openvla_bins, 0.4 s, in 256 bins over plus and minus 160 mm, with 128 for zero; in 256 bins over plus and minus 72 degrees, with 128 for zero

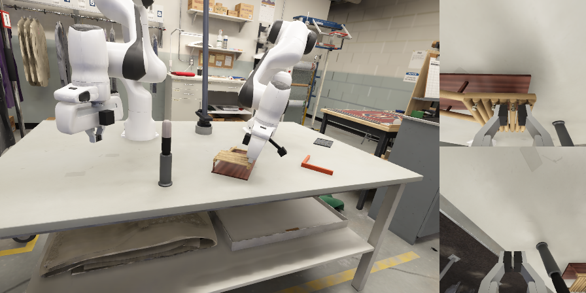R -349 -27 672, -9 94 34, 28 -30 91, 3. L 120 43 892, -28 88 38, -28 31 -91, 13. Camera 406, 10 -94 -33

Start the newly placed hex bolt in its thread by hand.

128 128 128 128 128 128 20 126 128 128 135 77 92 42
